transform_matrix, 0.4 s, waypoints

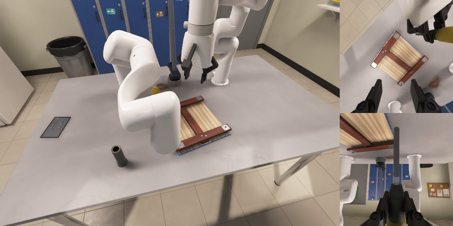R 475 -188 238, -92 5 -38, -5 -100 -1, 29. L 461 -34 347, 0 0 -100, -65 -76 0, 56. Camera 940 -231 658, -69 14 -71, 22 98 -2
right matrix: 0.383 -0.046 -0.923 0.475 -0.012 -0.999 0.045 -0.188 -0.924 -0.007 -0.383 0.238; gripper: 0.029
left matrix: 0.763 -0.646 0.001 0.461 -0.646 -0.763 0.000 -0.034 0.000 0.000 -1.000 0.347; gripper: 0.056

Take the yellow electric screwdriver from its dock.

right matrix: 0.285 -0.465 -0.838 0.492 -0.132 -0.885 0.446 -0.108 -0.950 -0.016 -0.313 0.222; gripper: 0.000
left matrix: 0.768 -0.641 0.001 0.469 -0.641 -0.768 0.000 -0.040 0.001 -0.001 -1.000 0.332
